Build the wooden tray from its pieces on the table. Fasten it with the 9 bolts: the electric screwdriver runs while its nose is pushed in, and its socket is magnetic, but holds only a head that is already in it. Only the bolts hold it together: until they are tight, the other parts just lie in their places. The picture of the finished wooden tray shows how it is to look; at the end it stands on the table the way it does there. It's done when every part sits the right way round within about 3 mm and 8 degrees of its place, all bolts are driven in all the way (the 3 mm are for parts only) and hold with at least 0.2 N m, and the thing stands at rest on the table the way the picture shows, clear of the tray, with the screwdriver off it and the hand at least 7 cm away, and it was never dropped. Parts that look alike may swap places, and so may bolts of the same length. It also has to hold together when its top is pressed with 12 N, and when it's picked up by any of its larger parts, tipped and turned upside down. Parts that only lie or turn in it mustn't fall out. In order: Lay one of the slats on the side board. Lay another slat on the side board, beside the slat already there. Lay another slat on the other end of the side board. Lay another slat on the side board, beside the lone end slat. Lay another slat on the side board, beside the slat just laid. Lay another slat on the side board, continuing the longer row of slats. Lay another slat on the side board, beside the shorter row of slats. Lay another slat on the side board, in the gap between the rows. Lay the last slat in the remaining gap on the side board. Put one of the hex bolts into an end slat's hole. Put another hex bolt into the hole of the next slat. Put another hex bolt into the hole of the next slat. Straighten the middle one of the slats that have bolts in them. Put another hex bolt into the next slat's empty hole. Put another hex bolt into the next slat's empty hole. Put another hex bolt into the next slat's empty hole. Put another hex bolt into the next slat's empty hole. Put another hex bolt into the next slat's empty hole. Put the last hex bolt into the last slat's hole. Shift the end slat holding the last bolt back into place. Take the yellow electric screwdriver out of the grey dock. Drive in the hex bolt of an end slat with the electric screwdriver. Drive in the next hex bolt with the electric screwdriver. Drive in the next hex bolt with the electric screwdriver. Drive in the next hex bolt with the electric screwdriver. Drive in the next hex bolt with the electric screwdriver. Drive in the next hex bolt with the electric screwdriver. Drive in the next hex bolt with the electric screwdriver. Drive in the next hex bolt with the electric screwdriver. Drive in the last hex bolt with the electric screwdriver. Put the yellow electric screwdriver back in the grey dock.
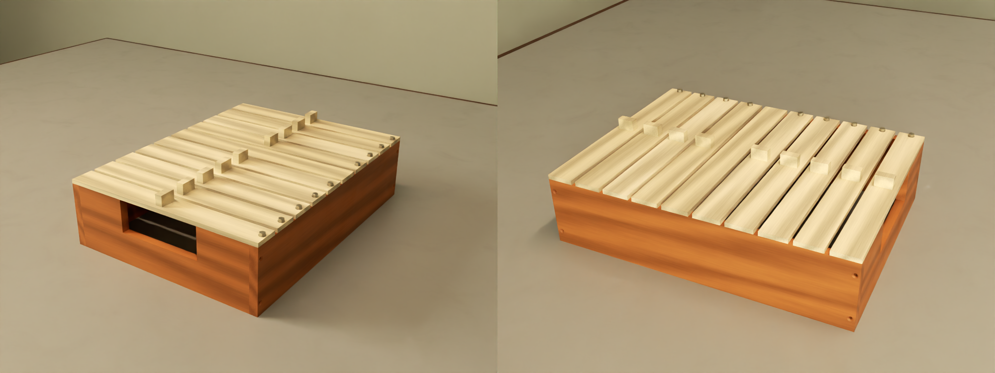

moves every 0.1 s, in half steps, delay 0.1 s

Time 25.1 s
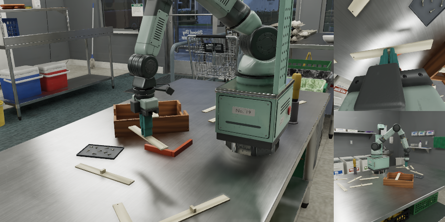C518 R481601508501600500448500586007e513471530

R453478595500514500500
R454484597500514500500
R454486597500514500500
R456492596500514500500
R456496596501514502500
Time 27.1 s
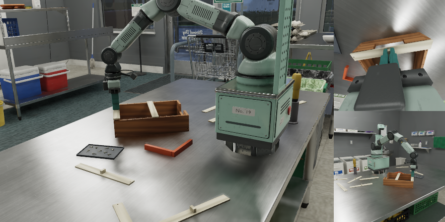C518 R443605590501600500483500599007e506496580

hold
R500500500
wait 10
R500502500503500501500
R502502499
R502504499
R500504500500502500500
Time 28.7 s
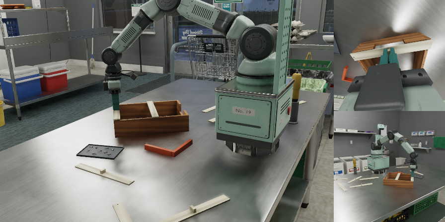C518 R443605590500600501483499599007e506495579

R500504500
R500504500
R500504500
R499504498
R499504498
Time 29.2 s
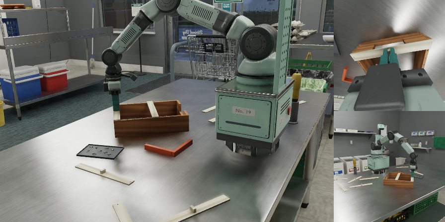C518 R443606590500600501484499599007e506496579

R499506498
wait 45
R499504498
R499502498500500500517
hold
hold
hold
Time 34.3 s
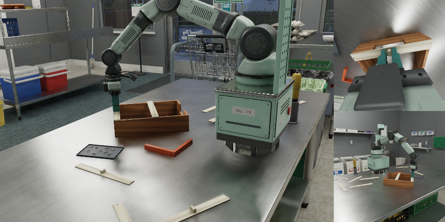C518 R443606590500600501484499599024e506496579

R500492500
R498470494500498500500e510482504
R493452479500494500500
R484454446500490500500
R478470416500486500500
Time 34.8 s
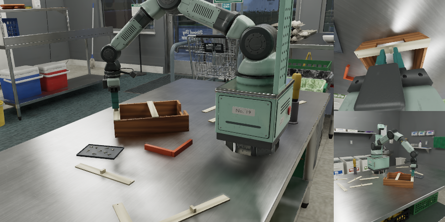C518 R443601588500600501482499598024e507493579

R474484396500480500500
R477494393500478500500
R480500389500476500500
R484502390500476500500
R491502395499476498500
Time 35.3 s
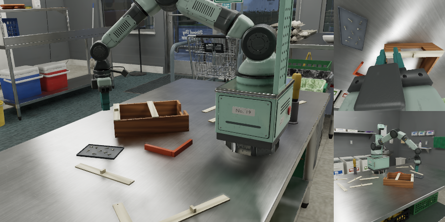C518 R436597559500600501463499593024e502491563

R495500394499474498500
R500500392498472501500
R505502392498472501500
R510500394500472500500
R515500390500472500500
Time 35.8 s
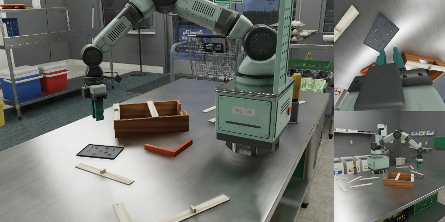C518 R435597534500600500444500583024e500491552

R516502387500474500500
R518506393500476500500
R525510392500474500500
R530518399500476500500
R533534402498478501500
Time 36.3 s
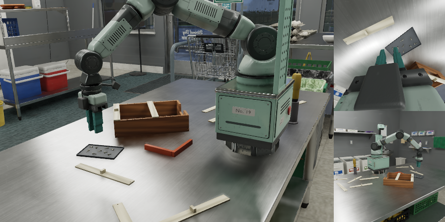C518 R440598505500600501426500567024e499492537

R529550419498482501500
R520564444500486500500
R511568465500488500500
R506560484
R503544492
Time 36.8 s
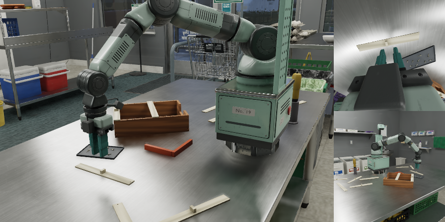C518 R446611487500600501416500554024e496501525

R500522500
R500506500
hold
hold
hold
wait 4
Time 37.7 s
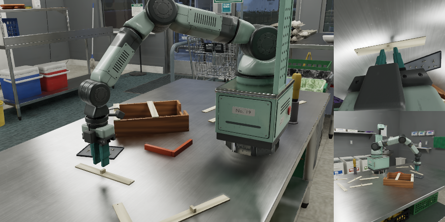C518 R446617486500600500416500554024e495505524

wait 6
R500504500
R504520498
R503532497500498500500
R503534497
R500526500
R500514500
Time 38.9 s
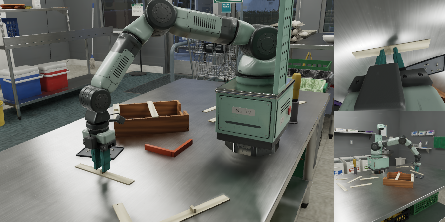C518 R447623485500600500415500553024e494510522

hold
hold
R500498500500500500476
hold
R500500500
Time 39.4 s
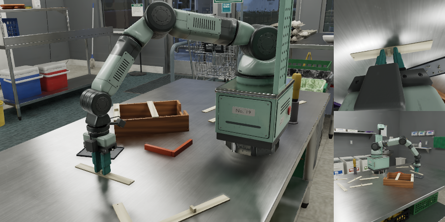C518 R447624485500600500415500553019e494510522

hold
hold
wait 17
R498486501500502500500
R499462503
R494436511500506500500
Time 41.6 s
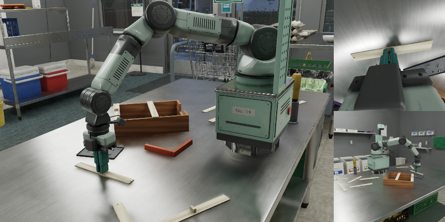C518 R447621486500600500416500554007e495507523

R490420528500510500500e511446532
R484418550500514500500
R480432571500516500500
R477446585501520497500
R477458592501522497500
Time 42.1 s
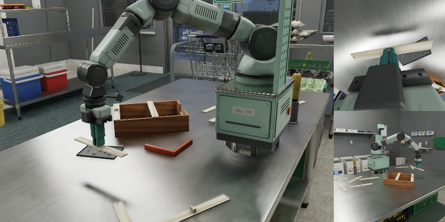C518 R443602500500600500424500564007e498494534

R480466597500522500500
R486476601500522500500
R487482605500524500500
R492486601500524500500
R495488602500526500500
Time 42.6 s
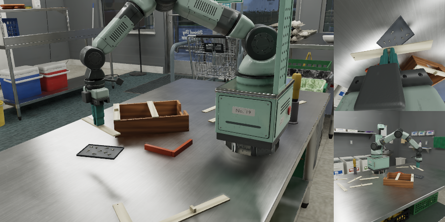C518 R439596526500600500439500579007e501489549

R500490604500526500500
R504494604500526500500
R507496605502526499500
R511498606502524499500
R512496603500524500500
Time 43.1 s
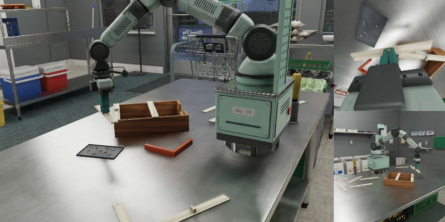C518 R440594554501600500459500591007e504486562

R518496607500524500500
R522500606500522500500
R528504603500520500500
R528508599500518500500
R527516586500514500500
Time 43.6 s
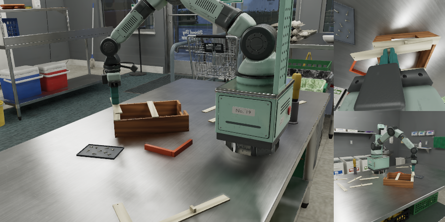C518 R447595581500600500477500597007e510485575

R525528572500512500500
R518538542500508500500
R510544520
R504532505
R501516502
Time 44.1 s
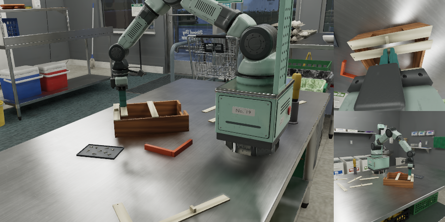C518 R451604591501600500483500599007e510490581

hold
hold
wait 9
R500502500500502500500
R500504500
R500506500
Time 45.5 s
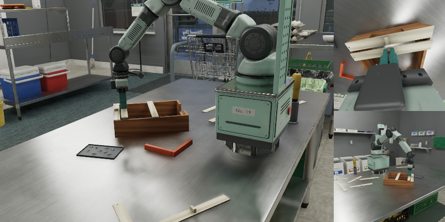C518 R451604591501600500484500599007e510490581

R500506500
R500506500
R500506500
R499506498
R501506497
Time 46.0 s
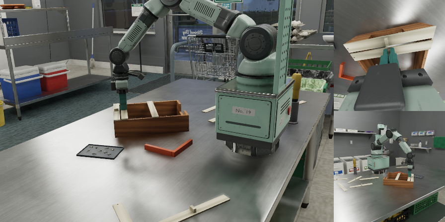C518 R451606591501600500484500599007e509491581

hold
R500504500
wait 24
R502502499500500500517
hold
R500502500
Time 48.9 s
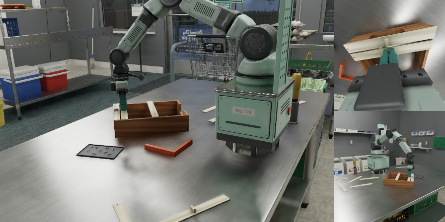C518 R451606591501600500484500599018e509491581

hold
hold
R503484501e509490505
R507462506500502500500
R525452524502506499500
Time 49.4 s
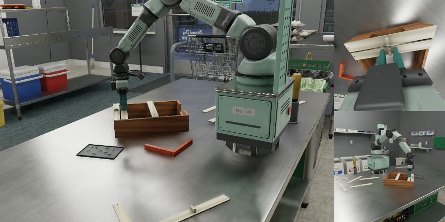C518 R451604591500600500484500599024e510491582

R551460546500510500500
R572474563500514500500
R580488568500516500500
R583496565500518500500
R589500567500520500500
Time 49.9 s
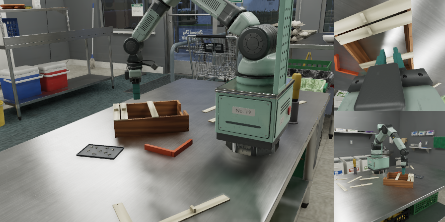C518 R467597605500600500495500600024e520480587

R590500565500522500500
R591500564499522498500
R593498561499522498500
R594496560500524500500
R594496554500524500500
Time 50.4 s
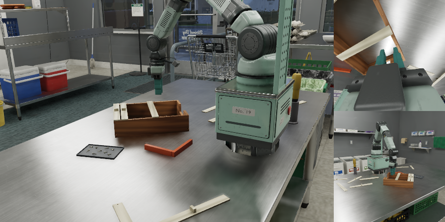C518 R491597621500600500515500599024e534474595

R595498552500526500500
R595500552500524500500
R598502554500524500500
R597502555499524498500
R598502553499524498500
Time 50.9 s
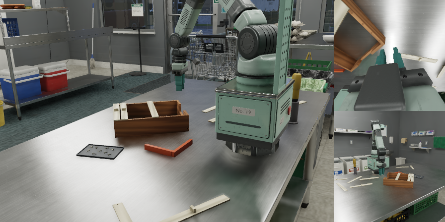C518 R517596635500600500537500593024e548470602

R600504554500524500500
R599506552500524500500
R598510548500522500500
R599514546500520500500
R597526542502518499500
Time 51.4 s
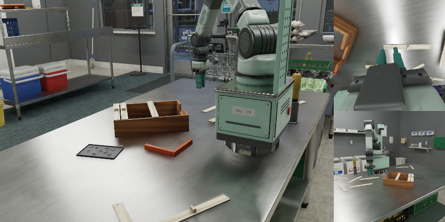C518 R543598648500600499556501583024e563471608

R588540535502518499500
R572554527500516500500
R553564517500512500500
R530564509500508500500
R511554506
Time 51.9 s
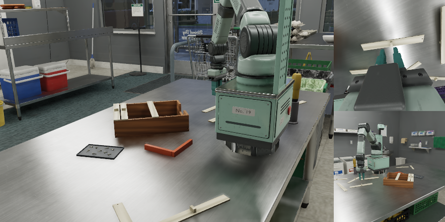C518 R562613655500600499567501574024e574482619

R503534503
R500514500
hold
hold
R500500500
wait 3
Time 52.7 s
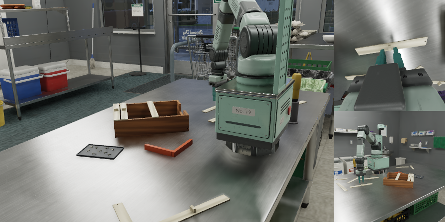C518 R563617656500600500567500574024e573486621

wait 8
R500506500
R503524501
R503536501499502498500
R502534499
R499524498
R498512501
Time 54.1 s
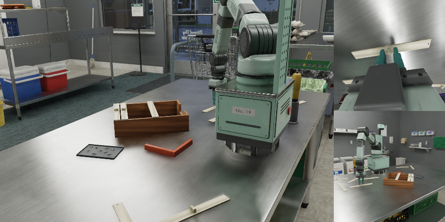C518 R563623656501600499568500573024e572490623

hold
hold
R500500500501500502476
hold
R500500500500500500500
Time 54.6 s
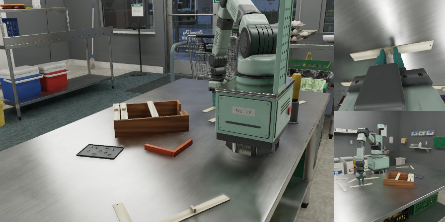C518 R563625656500600500568500573019e573492624

hold
hold
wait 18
R499484498500502500500
R499460498500508500500
R495436493500520500500
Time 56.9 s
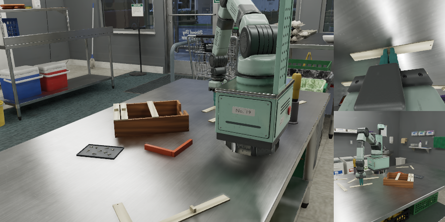C518 R563622656500600500569500573007e572489622

R488420486500536500500
R477422475500550500500
R466430464500558500500
R459444452498560501500
R452454446498562501500
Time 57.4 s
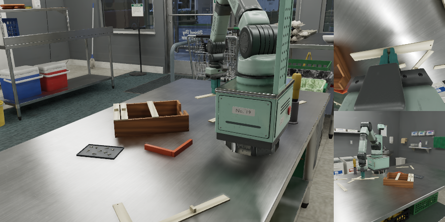C518 R558605651500600500589500545007e567475613

R452468446500562500500
R452472446500566500500
R454480447500564500500
R449484445498564501500
R448490443497564499500
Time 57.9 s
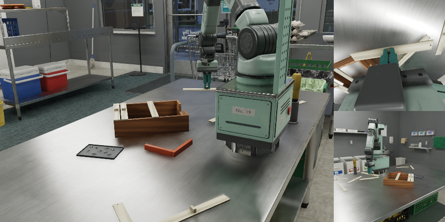C518 R546596637500600500599500488007e554465599

R450492443500564500500e455488454
R450494443500564500500
R448496443500564500500
R447498444500564500500
R443500441500564500500
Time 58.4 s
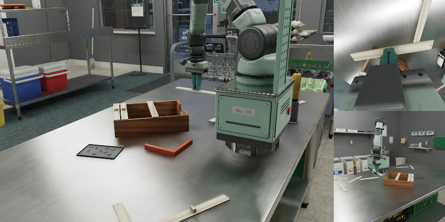C518 R531594620500600500572500430007e538462584

R442502439500560500500
R443506435500558500500
R446514438500552500500
R453528450500544500500
R470538469498530501500
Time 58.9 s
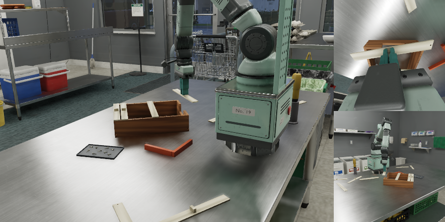C518 R517595606501600500531500405007e528463572

R484542483499516503500
R496532495
R499516498
R500502500500500500500
R500500500
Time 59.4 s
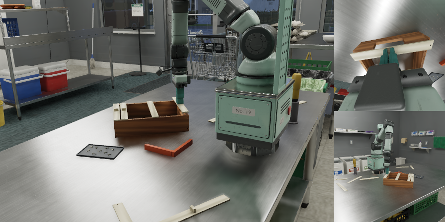C518 R513604601500600500517500401007e523469574

hold
R500500500
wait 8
R500502500
R500506500502502499500
R500508500
R500510500
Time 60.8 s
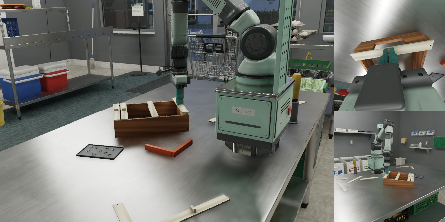C518 R513604601500600500516500401007e522470574

R500508500
R500506500
R501504502
R501504502
R500504500
